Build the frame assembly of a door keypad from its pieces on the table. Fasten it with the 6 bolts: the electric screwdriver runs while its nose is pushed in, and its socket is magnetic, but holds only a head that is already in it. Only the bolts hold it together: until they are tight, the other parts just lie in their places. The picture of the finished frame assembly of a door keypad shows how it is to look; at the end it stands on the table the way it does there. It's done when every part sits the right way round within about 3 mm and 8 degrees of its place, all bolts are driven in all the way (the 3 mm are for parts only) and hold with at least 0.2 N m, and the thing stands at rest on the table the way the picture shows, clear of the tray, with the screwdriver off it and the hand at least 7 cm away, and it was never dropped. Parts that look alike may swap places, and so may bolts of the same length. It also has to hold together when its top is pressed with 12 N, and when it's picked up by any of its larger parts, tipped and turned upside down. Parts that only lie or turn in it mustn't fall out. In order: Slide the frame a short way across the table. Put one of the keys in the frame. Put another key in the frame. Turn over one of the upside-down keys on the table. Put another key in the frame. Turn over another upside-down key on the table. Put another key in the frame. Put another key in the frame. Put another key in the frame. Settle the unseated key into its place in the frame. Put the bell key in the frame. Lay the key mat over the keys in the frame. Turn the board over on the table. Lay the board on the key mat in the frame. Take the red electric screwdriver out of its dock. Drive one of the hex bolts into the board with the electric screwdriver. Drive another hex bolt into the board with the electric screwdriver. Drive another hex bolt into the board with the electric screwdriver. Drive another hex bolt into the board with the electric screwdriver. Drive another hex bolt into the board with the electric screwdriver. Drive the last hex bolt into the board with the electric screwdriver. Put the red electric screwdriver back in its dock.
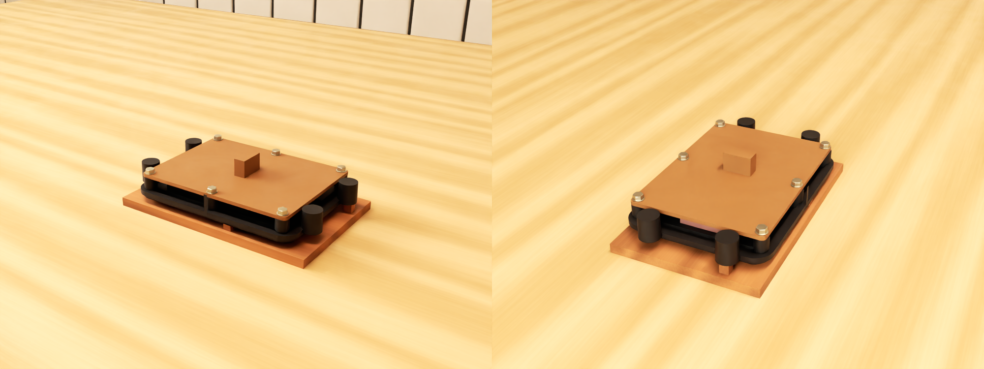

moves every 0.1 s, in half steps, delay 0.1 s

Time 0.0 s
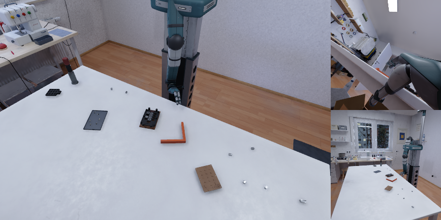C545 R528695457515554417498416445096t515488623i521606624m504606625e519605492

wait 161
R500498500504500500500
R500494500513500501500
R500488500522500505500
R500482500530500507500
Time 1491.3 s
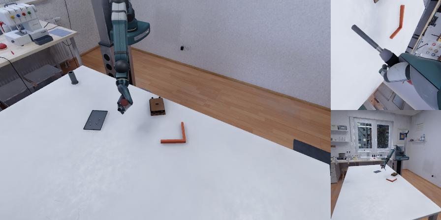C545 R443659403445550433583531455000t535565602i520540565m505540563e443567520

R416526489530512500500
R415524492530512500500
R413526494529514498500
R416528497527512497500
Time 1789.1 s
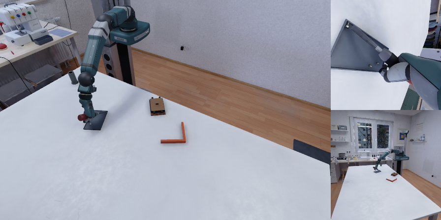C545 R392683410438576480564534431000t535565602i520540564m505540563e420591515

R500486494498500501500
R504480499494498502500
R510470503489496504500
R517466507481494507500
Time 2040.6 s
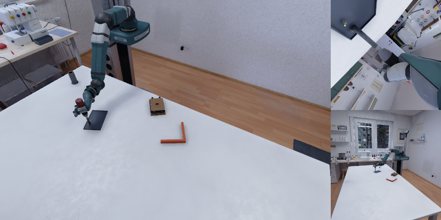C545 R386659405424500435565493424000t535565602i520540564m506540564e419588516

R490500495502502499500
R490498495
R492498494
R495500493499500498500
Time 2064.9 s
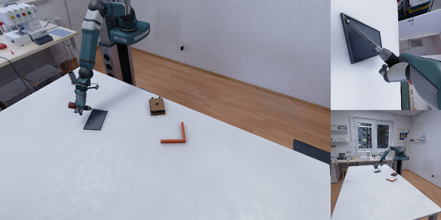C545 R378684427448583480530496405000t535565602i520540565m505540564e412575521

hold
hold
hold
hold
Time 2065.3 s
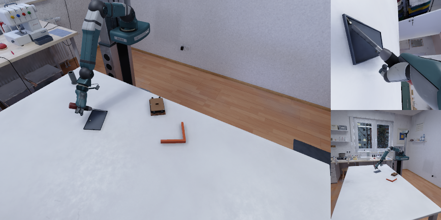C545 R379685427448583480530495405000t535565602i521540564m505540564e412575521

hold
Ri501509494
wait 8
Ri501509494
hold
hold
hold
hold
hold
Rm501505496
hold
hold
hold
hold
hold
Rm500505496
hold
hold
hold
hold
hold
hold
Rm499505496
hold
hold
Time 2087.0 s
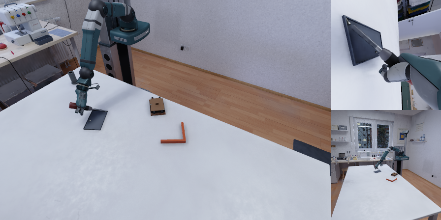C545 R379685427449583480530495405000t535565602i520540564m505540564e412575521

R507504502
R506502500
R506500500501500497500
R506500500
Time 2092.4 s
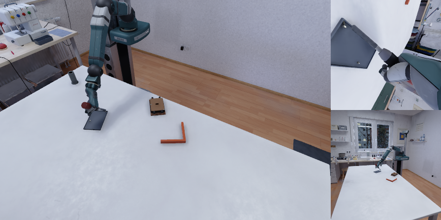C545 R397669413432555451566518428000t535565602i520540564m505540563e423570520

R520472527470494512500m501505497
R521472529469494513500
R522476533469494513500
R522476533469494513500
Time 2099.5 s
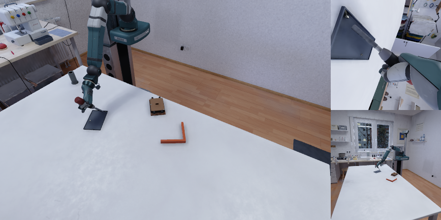C545 R386670419432557454555499417000t535565602i521540565m506540564e418570521

R484530501523514475500m499506496
R484530503523516475500i500509494
R487526506520514478500
R492522507517512483500
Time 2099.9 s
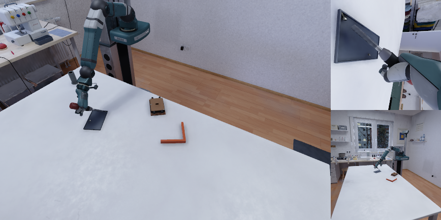C545 R382678419440575473545504411000t535565602i520540565m505540564e415575520

R500518506511508488500
R507518508506504494500m501505496
R508512506503500497500i502509494
hold
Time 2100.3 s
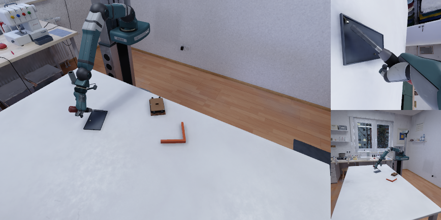C545 R381684422445582484540509409000t535565602i520540564m505540564e414578519

R504498499
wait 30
Rm500504496
hold
hold
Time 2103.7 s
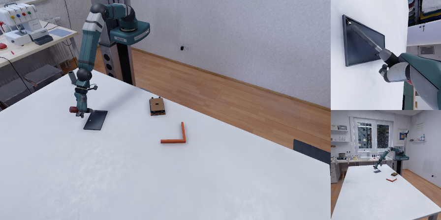C545 R381684422445582484540509409000t535565602i520540564m505540563e414579519

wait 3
Rm500505496
hold
hold
R504500501
R506500500501500497500
R508502499503500497500
R509502501
R508502504
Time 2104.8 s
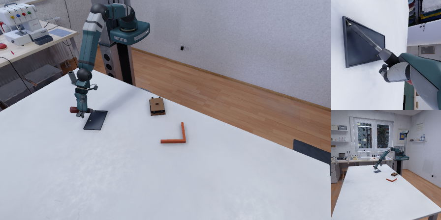C545 R382685422446583485540510409000t535565602i520540564m505540563e414579519

R508500504
R507500502
R504502501
R503502501m501505497
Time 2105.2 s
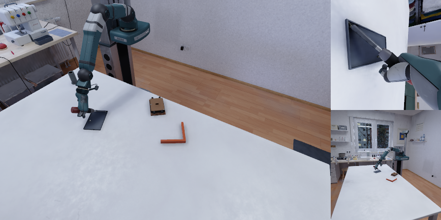C545 R383685422446583485540510409000t535565602i520540564m505540563e415579519

R503502503
hold
hold
R502500506497502499500
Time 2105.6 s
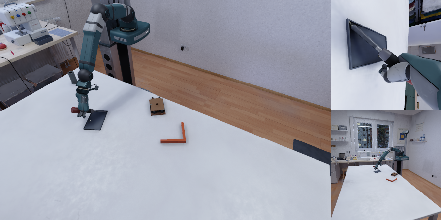C545 R383686423446583486540510409000t535565602i520540565m506540564e415579519

R498500513492506496500m500505496
R496500518490508495500
R496500518490510495500
R496500518490510495500
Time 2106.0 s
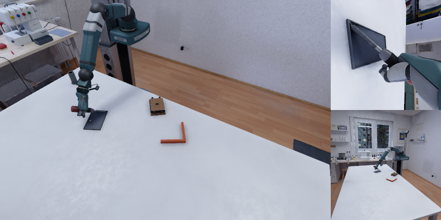C545 R382686425448584484536505407000t535565602i520540565m506540564e414577520

R496500518490508495500
R496502518488508496500
R496502518485508495500
R500500511493504498500
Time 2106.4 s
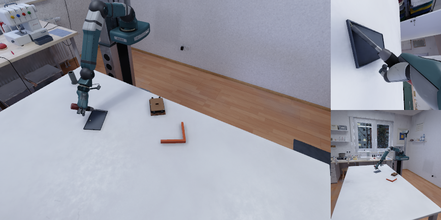C545 R381686428450584481530496405000t535565602i520540565m506540564e413575521

R503500497505496502500m500505497
R506500487512492504500
R508500487512490504500
R510498486513488506500
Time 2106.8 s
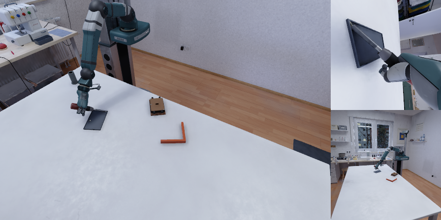C545 R381686427450584481530497405000t535565602i520540565m506540564e413576520

R510498486513488506500
R510500486510488505500
R510498486508488506500m499505496
R512498485508488506500
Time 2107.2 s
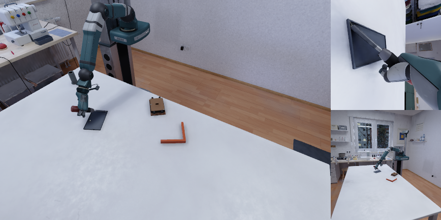C545 R382686424448584485537506407000t535565602i520540565m506540564e414578519

R512500485508488506500
R512500487508488506500m500505496
R512498487508488506500
R512498487508486506500m501505496
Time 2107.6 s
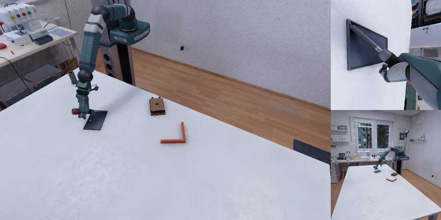C545 R384686421445582486544514411000t535565602i520540564m505540564e415581518

R512498487506486506500
R514498487506486506500
R516498486506486506500
R515500488505488507500
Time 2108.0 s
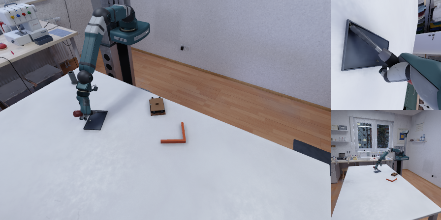C545 R386685417442580485551522417000t535565602i520540565m505540564e417584517

R513500489505488507500
R513498489505488507500m501504496
R514496491505488507500
R514498491504488505500
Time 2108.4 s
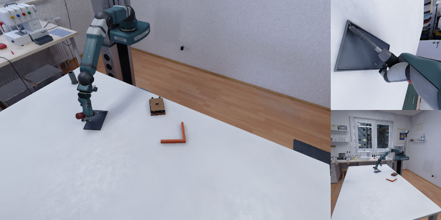C545 R389685414440578483558528423000t535565602i520540564m505540564e419587516

R513498489502488506500
R510498492501490504500
R506498498501496502500
Rm500504495
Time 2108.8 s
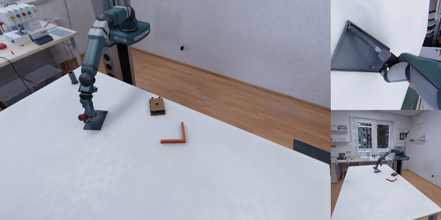C545 R392684411438576480563533430000t535565602i520539564m506540564e420589515

R499498503
R499496503
R499494503
Ri502510495
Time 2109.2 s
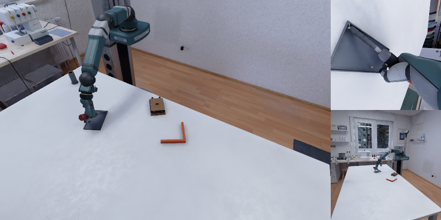C545 R393684411438575479564533430000t535565602i520539564m505540563e420589515

R501496502
R500496500
R500496500
R495494498
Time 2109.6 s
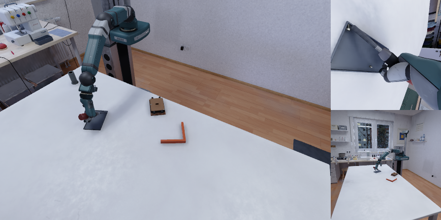C545 R393683411438576479563533430000t535565602i521540565m505540563e420589515

R497494497
R499494496
R498492494
R500484494497500499500
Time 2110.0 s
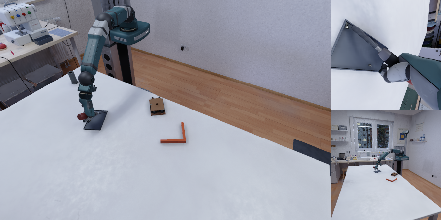C545 R392683410438575480563533430000t535565602i521540565m506540564e420589515

R504476499494498500500i501509494
R511470502487496505500m500505496
R517466507477494508500
R521466512474492509500
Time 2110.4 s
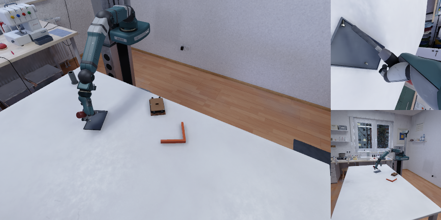C545 R392678410436573475563530429000t535565602i521540565m506540563e420584516

R522466516470490512500
R523466517469490513500
R522466522468492511500
R521468524470492511500
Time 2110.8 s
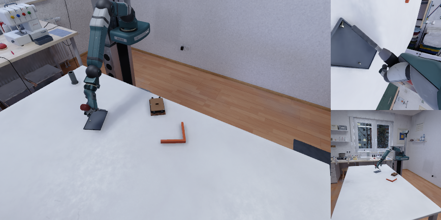C545 R396670412433559455566520427000t535565602i521540565m506540564e423572519

R521468524470492512500
R522470526469494513500
R523472528469494513500
R522476533469494513500
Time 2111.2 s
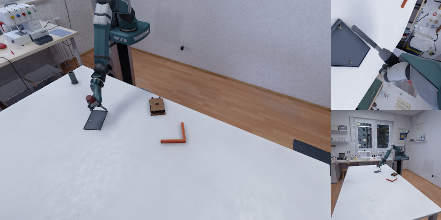C545 R401663417431540440568509427000t535565602i521540565m506540564e425566522

R522476533467494514500
R520480533469496513500
R517484532470496512500i500509494
R514488527476498510500
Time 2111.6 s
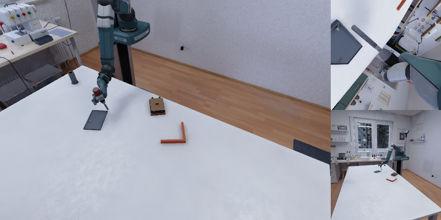C545 R406657424431517430571499429000t535565602i521540565m506540564e427566521

R509492520482498508500
R505494513489500504500
R502498506494500502500
hold
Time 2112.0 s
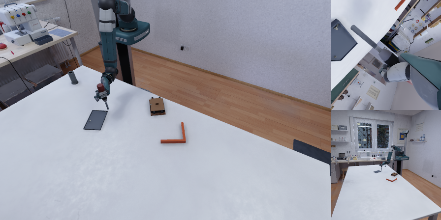C545 R408654428431503428572493431000t535565602i520540564m505540564e427569520

Ri502509495
hold
hold
hold
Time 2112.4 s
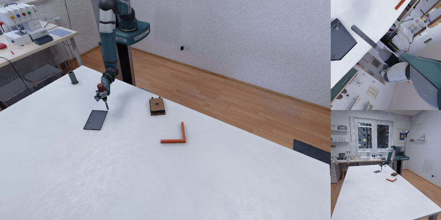C545 R408655428431502428572493431000t535565602i520540565m505540564e427570520

hold
hold
Ri501509494
hold
hold
hold
hold
hold
hold
hold
hold
hold
hold
hold
hold
hold
hold
hold
hold
hold
hold
hold
hold
Rm500506496
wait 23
Rm501505495
hold
hold
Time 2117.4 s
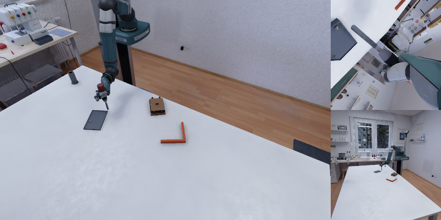C545 R408655428431502428572493431000t535565602i520540564m505540564e427570520

hold
hold
Ri502510495m500506496
hold
hold
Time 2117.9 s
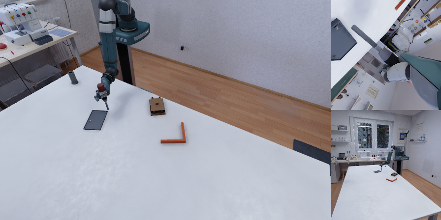C545 R408655428431502428572493431000t535565602i521540565m506540563e427570520

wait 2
Ri501509494
Rm499506496
hold
R496498501
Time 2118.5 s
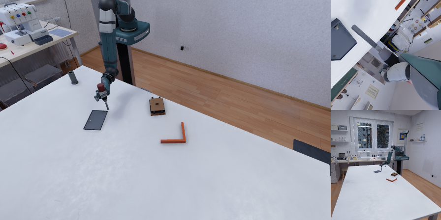C545 R408655428431502428572493431000t535565602i521540565m505540564e427570520

R483502500502502499500i501509494
R470508498500506500500
R461510499500506500500
R464508500500506500500i501509494
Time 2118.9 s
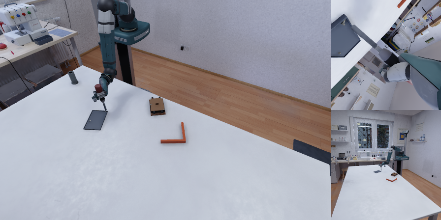C545 R404656428429501430570493429000t535565602i521540565m505540564e426571519

R477514500
R487518500499502498500
R494518500
R498514501m501505495
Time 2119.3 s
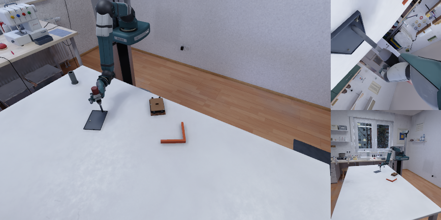C545 R399659428427501431568493427000t535565602i520540565m505540564e423574519

R500510500502500499500
R501512502
R500512500
R501512502
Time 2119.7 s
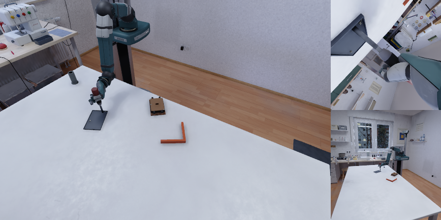C545 R399661428427502431568493427000t535565602i520540564m506540563e423576518

R501508502
R501502502
R498492501
R498484501
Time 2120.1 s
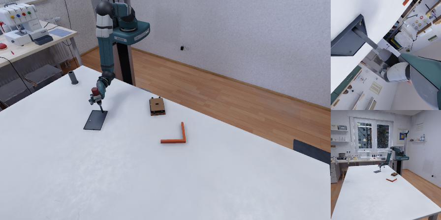C545 R399660428427503431568493427000t535565602i520540564m506540563e423575518

R493482498501502497500m500506496
R488484496506502492500
R480496492511504483500
R475508488516506478500
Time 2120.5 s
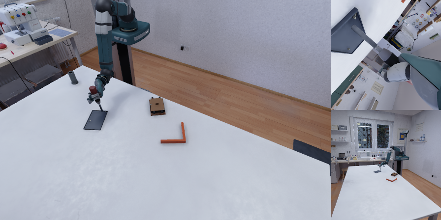C545 R397658427427508432567492426000t535565602i520540564m506540563e423572520

R471516485518506473500
R469516485519508470500
R470518487519510470500
R473520488519510470500
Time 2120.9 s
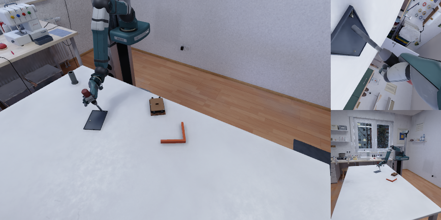C545 R390662424427530439561489422000t535565602i520540564m506540563e420569521

R475522494519510470500
R478524497519512470500
R478526499518512473500
R479528501518514473500
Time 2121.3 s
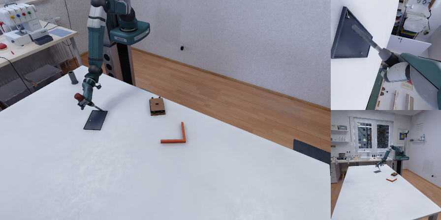C545 R384669423431553451552489415000t535565602i520540564m506540563e417569522

R479528505517514471500
R481528507518516473500
R484528508518516473500
R486526509517516475500
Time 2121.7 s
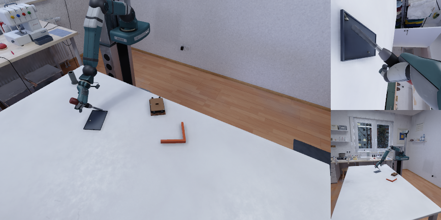C545 R380677425439572467540491409000t535565602i520540564m506540563e414571522

R491522510514514478500
R497520510511512483500
R505518507507506489500
R510516503504502494500
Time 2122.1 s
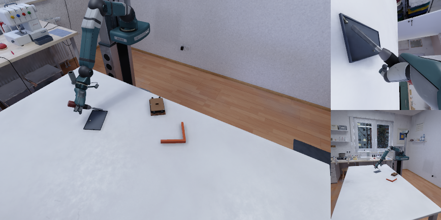C545 R378683427448583479530495405000t535565602i520540564m506540563e412573522

R509510501i500510495
R506502500m499506496
hold
hold
